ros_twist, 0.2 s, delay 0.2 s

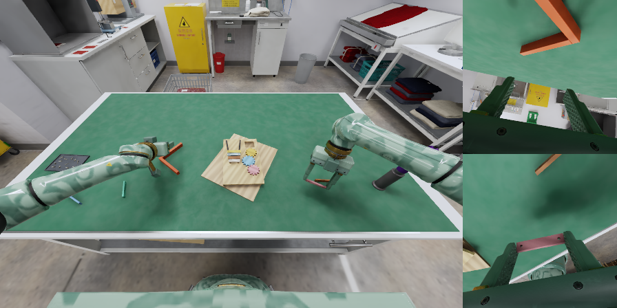R 441 -309 92, -27 16 -95, -48 -88 -1, 68. L 614 296 104, 82 4 -57, -5 100 0, 73. Base. Head 0 50. Camera 156 0 580, 65 0 -76, 0 -100 0

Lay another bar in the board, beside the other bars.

right_twist: {linear: {x: 0.136, y: 0.197, z: -0.002}, angular: {x: -0.33, y: -0.81, z: 0.34}}
right_gripper: {position: 0.058}
left_twist: {linear: {x: 0.000, y: 0.000, z: 0.000}, angular: {x: 0.00, y: 0.00, z: 0.00}}
left_gripper: {position: 0.073}
cmd_vel: {linear: {x: 0.000, y: 0.000}, angular: {z: 0.00}}
head: {pan: 0.00, tilt: 0.00}
